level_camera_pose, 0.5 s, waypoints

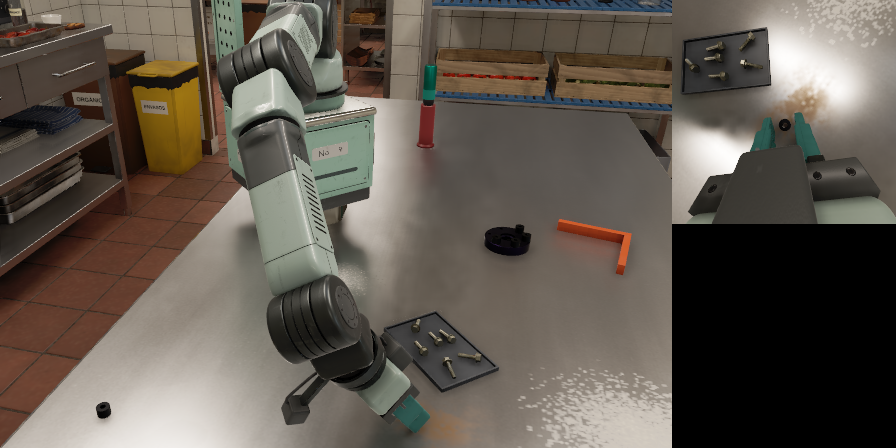R 86 540 549, 48 82 30, 53 0 -85, 30. Camera 1318, 0 46 89, 100 0 0
R522635387548582530553500415030

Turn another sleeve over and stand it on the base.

R522635387548582530553500415000
